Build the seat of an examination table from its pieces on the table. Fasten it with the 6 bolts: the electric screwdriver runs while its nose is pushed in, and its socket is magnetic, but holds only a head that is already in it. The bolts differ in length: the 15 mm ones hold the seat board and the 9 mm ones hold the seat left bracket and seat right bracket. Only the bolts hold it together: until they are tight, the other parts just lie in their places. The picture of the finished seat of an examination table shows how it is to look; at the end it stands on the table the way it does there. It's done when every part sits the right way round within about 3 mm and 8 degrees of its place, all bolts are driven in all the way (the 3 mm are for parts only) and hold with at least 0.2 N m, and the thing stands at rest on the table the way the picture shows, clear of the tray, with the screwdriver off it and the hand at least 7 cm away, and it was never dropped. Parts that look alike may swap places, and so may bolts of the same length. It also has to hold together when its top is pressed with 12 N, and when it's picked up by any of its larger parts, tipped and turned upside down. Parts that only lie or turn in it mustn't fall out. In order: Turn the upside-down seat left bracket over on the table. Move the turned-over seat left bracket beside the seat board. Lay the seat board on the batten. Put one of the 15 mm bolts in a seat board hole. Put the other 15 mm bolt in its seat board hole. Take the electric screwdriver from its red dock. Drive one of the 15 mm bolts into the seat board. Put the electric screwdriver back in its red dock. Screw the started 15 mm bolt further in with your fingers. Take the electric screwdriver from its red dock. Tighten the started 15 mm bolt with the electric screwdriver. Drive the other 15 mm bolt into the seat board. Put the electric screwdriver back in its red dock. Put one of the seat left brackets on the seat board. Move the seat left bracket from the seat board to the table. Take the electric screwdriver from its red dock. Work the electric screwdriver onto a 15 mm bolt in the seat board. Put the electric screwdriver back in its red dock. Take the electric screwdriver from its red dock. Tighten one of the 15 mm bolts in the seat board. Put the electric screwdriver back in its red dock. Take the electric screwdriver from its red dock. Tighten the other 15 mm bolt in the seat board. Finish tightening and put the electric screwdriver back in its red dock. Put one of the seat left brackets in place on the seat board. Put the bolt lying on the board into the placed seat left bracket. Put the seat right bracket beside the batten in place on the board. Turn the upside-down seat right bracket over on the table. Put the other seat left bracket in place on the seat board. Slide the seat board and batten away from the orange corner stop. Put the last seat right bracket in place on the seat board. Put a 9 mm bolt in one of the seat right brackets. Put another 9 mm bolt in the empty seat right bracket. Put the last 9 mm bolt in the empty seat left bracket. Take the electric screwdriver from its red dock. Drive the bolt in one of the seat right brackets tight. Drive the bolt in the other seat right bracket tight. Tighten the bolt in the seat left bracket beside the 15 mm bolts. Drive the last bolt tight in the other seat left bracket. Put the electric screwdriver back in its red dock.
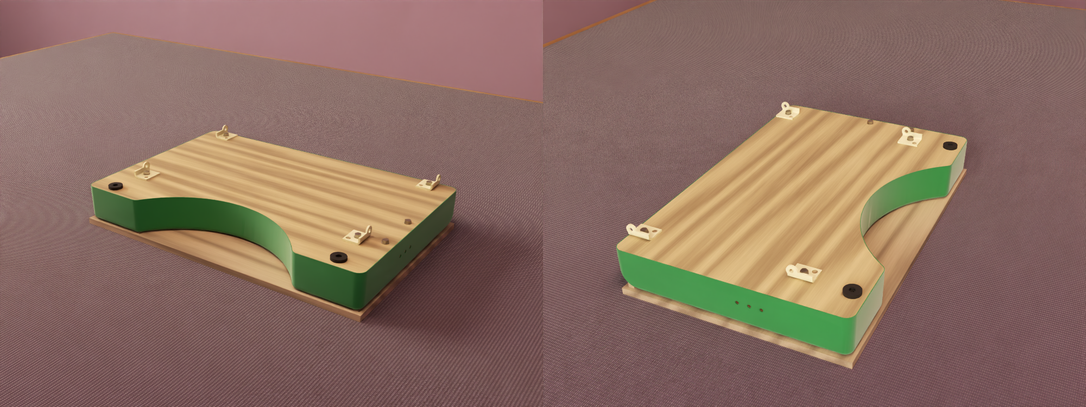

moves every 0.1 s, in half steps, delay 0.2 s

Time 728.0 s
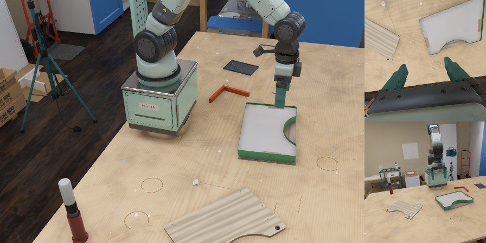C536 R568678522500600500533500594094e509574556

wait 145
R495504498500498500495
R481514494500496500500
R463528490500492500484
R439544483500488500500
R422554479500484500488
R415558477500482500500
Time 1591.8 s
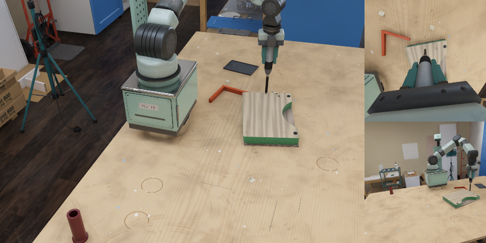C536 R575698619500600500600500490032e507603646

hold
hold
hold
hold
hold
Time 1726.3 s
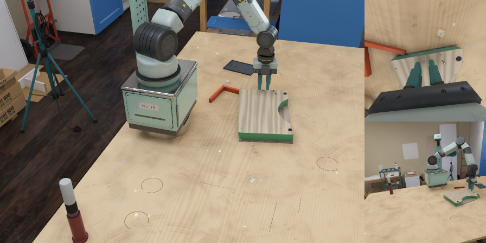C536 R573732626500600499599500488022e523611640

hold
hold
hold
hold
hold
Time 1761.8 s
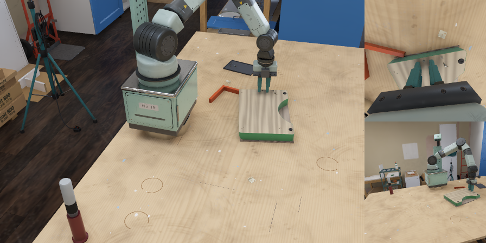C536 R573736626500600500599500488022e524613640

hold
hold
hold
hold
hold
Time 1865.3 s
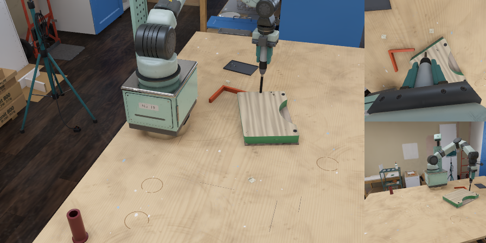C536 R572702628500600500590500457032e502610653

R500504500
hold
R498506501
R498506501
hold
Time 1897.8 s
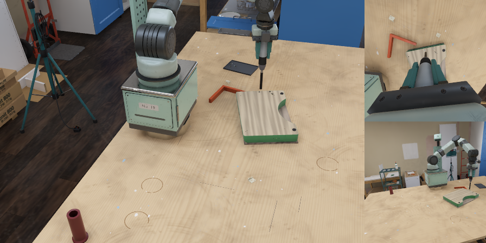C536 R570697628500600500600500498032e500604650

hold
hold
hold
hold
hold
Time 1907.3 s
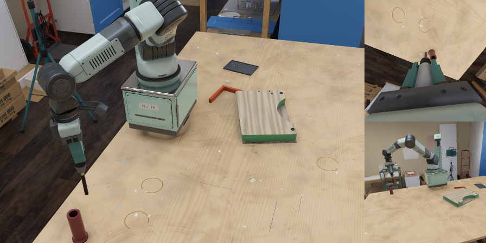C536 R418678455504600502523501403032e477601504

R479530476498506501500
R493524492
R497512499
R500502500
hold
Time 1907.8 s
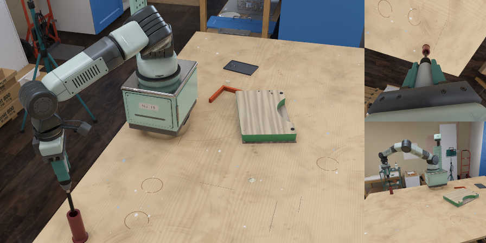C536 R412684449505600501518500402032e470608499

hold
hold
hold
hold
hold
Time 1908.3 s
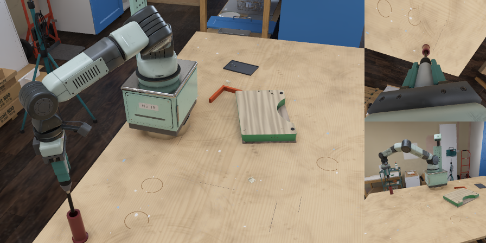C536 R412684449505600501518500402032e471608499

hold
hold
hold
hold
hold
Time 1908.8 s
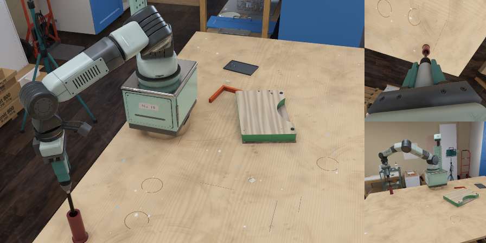C536 R412684449505600501518500402032e471608499

hold
hold
hold
hold
hold
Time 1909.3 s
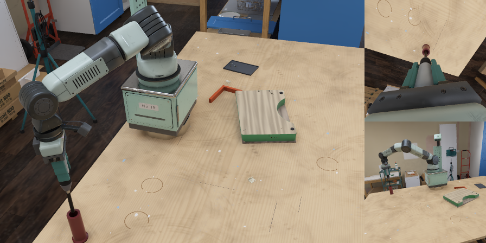C536 R412684449505600501518500402032e471608499

hold
hold
hold
hold
hold
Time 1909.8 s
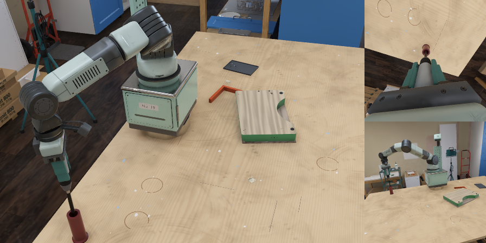C536 R412684449505600501518500402032e471608499

hold
hold
hold
hold
hold
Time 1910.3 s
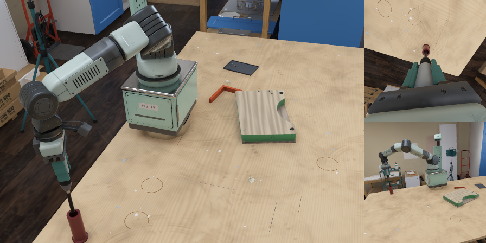C536 R412684449505600501518500402032e471608499

hold
hold
hold
hold
hold
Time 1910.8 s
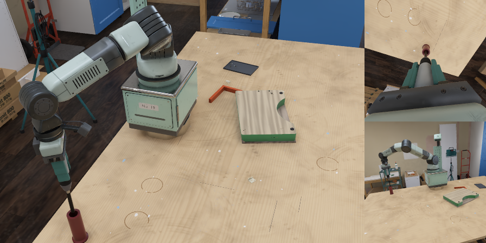C536 R412684449505600501518500402032e471608499

hold
hold
hold
hold
hold
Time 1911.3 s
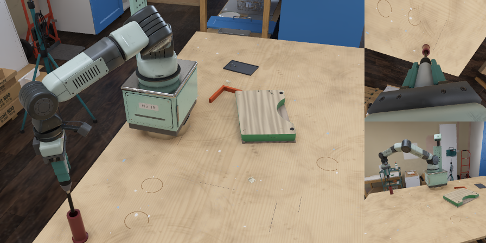C536 R412684449505600501518500402032e471608499

hold
hold
hold
hold
hold
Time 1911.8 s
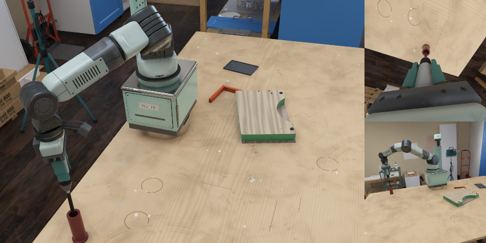C536 R412684449505600501518500402032e471608499

hold
hold
hold
hold
hold
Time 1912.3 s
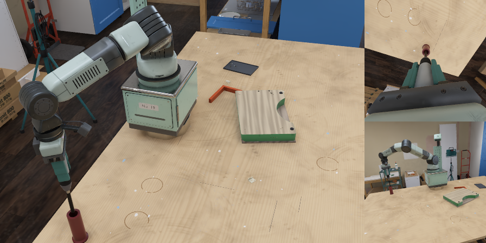C536 R412684449505600501518500402032e471608499

hold
hold
hold
hold
hold
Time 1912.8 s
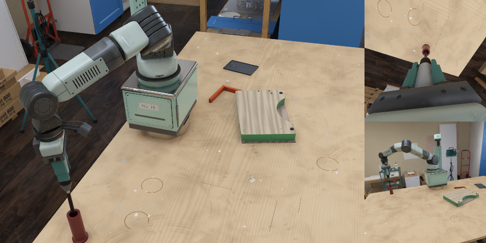C536 R412684449505600501518500402032e471608499

hold
hold
hold
hold
hold
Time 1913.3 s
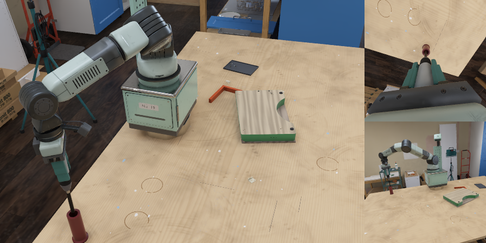C536 R412684449505600501518500402032e471608499

hold
hold
hold
hold
hold
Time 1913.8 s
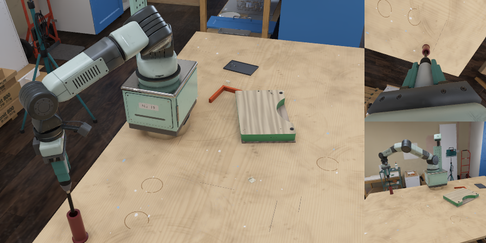C536 R412684449505600501518500402032e471608499

hold
hold
hold
hold
hold
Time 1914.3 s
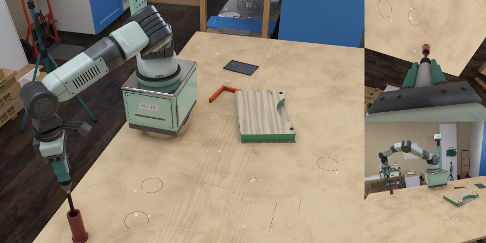C536 R412684449505600501518500402032e471608499

hold
hold
hold
hold
hold
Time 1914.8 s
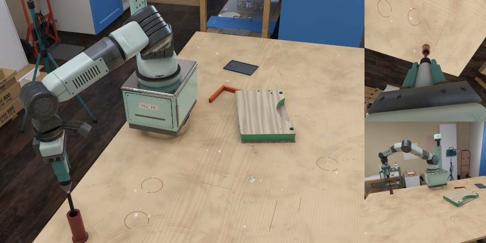C536 R412684449505600501518500402032e471608499

hold
hold
hold
hold
R500504500
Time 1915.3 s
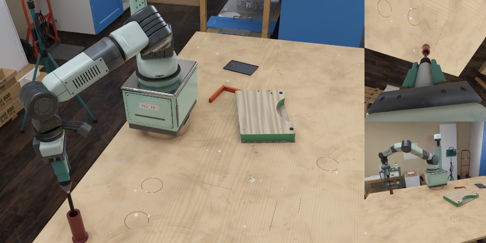C536 R412684449505600501518500402032e471608499

R499520498
R500536500
R500548500e502526487
R498552501
R500554500
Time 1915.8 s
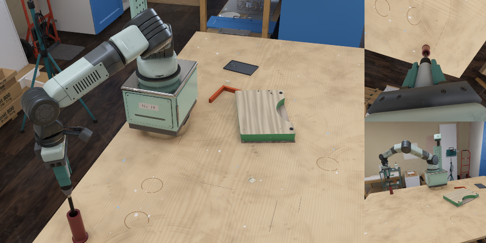C536 R412691449505600501518500402032e471611498

R500554500
R502556499
R499550498
R499538498
R500524500
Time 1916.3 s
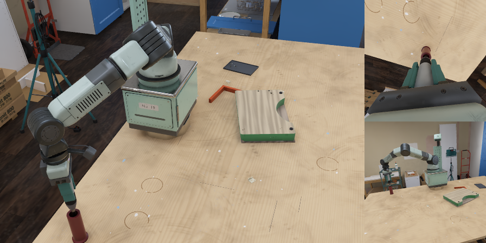C536 R412705448505600501518500402032e470617495

R500510500
hold
hold
hold
hold
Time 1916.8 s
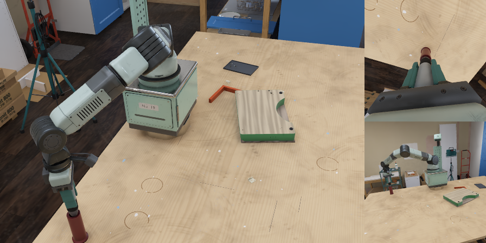C536 R412709448505600501518500402032e470619494

hold
hold
hold
hold
hold
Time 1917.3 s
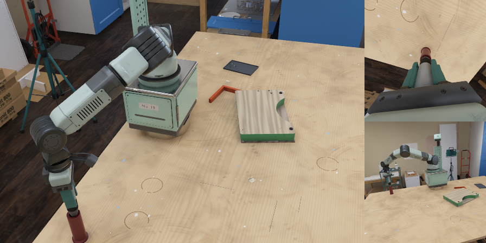C536 R412709448505600501518500402032e470619494

R500500500
R500504500
R500506500
R502508499
R502508499
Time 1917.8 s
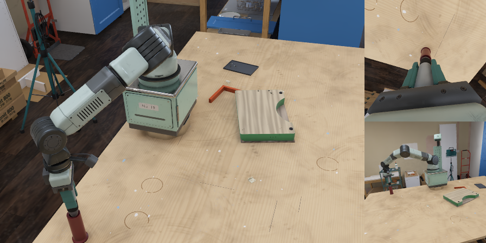C536 R412709448504600501518500402032e470620494

R500498500
R502494499
hold
hold
hold
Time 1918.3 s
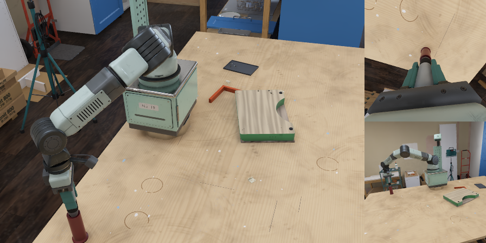C536 R412710448504600501518500402032e469620494

hold
hold
hold
hold
hold
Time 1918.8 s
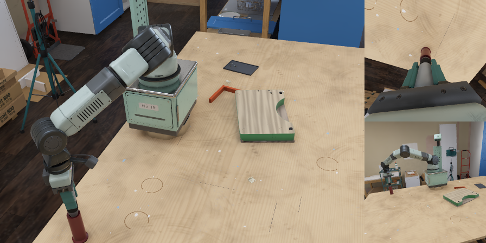C536 R412710448504600501518500402032e469620494

R503500501499500498520
hold
hold
hold
hold
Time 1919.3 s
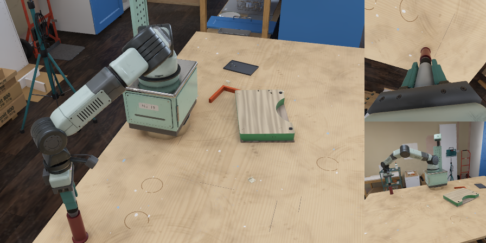C536 R413710448505600501518500402048e470619494

hold
R500492500
R500476500
R500450500500500500505
R497424499
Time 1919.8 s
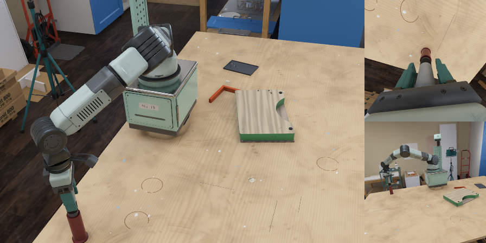C536 R413708448505600501518500402052e469618494

R497408499500500500507
R498412501
R501432502
R499450503
R499470504e506492504
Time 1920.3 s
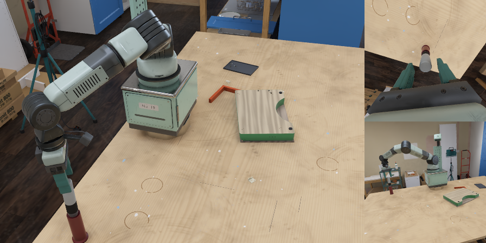C536 R412688448505600501518500402059e470608499

R501486502
R503498501502500499504
R500500500
hold
hold
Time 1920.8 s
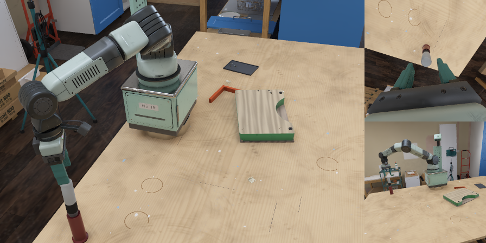C536 R412684449505600501518500402062e470608499

R500500500500500500497
hold
hold
hold
hold
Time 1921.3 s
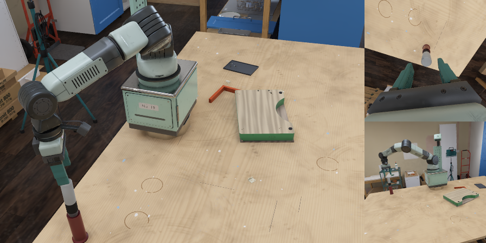C536 R412684449505600501518500402060e470608499

hold
hold
hold
hold
hold
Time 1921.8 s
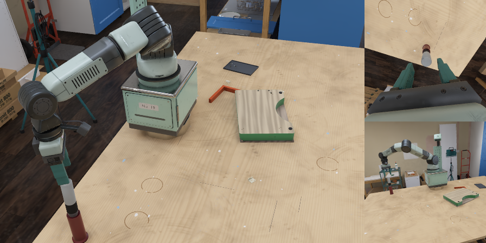C536 R412684449505600501518500402060e470608499

hold
hold
hold
hold
hold
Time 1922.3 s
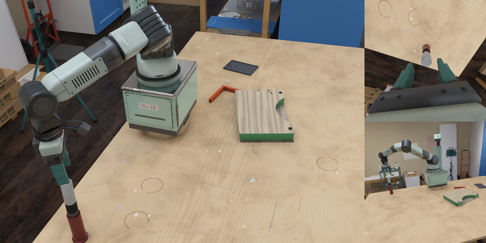C536 R412684449505600501518500402060e470608499

hold
hold
hold
hold
hold
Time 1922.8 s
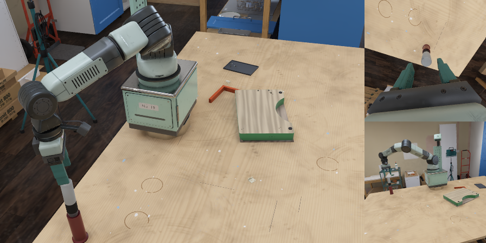C536 R412684449505600501518500402060e470608499

hold
hold
hold
hold
hold
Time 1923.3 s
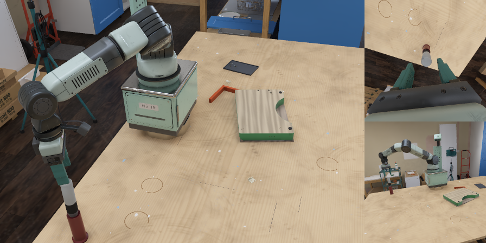C536 R412684449505600501518500402060e470608499

hold
hold
hold
hold
hold
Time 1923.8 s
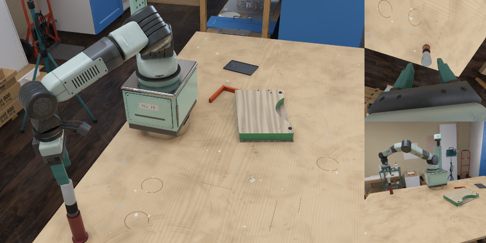C536 R412684449505600501518500402060e470608499

hold
hold
hold
hold
hold
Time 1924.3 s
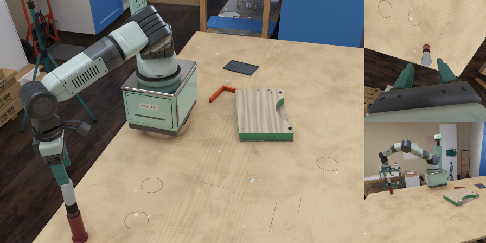C536 R412684449505600501518500402060e470608499

hold
hold
hold
hold
hold
